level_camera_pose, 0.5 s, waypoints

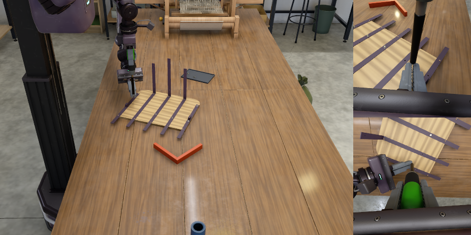R -184 661 1368, 0 100 0, 12 0 -99, 30. L -187 831 1381, 20 52 -83, -97 0 -23, 2. Base. Camera 1655, 0 57 82, 100 0 0
R454665592500600500512500401030 L453708595520552417403500477002 B500500500

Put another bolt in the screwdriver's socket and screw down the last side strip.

R454665592499600500512500401000 L453708595520552417403500477013
